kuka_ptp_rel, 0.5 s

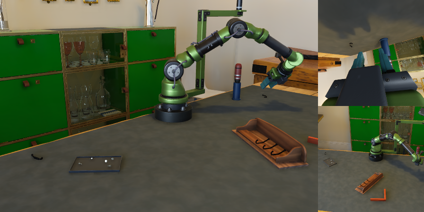R joints -44 51 11 70 8 94 31, 196 467 105, -68 25 -69, -35 -94 1, 42. Camera 920 -933 443, -71 65 -29, 68 74 0

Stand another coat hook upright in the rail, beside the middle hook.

PTP_REL {A1 -5.90, A2 6.58, A3 2.60, A4 -1.17, A5 22.86, A6 -20.11, A7 12.92}
GRIP(43.6)
